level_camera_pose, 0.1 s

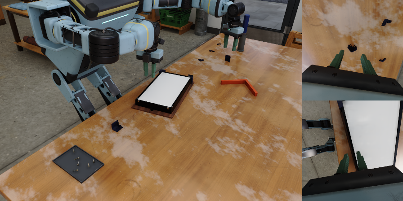R -7 555 1075, 0 100 0, 91 1 -41, 24. L 445 556 1405, 0 100 -1, -56 0 83, 52. Base. Camera 645, 0 55 84, 100 0 0
R498639519500600500591501459024 L611639601500600499444500583052 B500500500

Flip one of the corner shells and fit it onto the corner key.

L612641602500600499443500582052
